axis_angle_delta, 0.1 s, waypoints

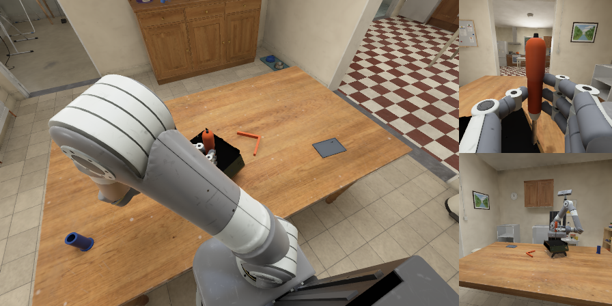R 380 30 287, 1 -100 3, -100 -1 -3, 22, tips 0 -24 175, 30 21 178, 0 21 178, -30 22 177. Base. Camera 8 125 776, 56 -26 -79, -42 -91 0

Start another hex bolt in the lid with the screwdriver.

position: -0.5 0.9 -0.2; rotation: 0.30 -0.91 -0.30 0.7; gripper: 0.8; thumb: 0.0 2.3 -1.0; index: 0.0 -1.2 -0.4; middle: 0.0 -1.3 -0.5; ring: 0.0 -1.2 -0.4
base: 0.0 0.0 0.0
